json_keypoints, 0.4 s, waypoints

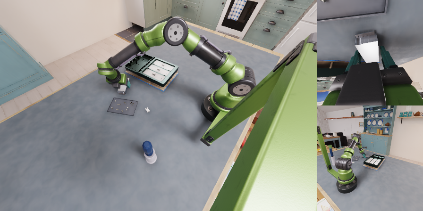R 509 231 22, 26 -34 -90, 80 60 1, 59. Camera 27 448 533, 36 -41 -84, -75 -67 0
{"arm": {"points": [478.3, 272.0, 130.2, 477.6, 207.8, 21.4, 541.1, 255.1, 21.8]}}

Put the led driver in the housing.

{"arm": {"points": [494.4, 250.0, 148.8, 476.2, 205.1, 31.3, 543.6, 255.4, 31.7]}}
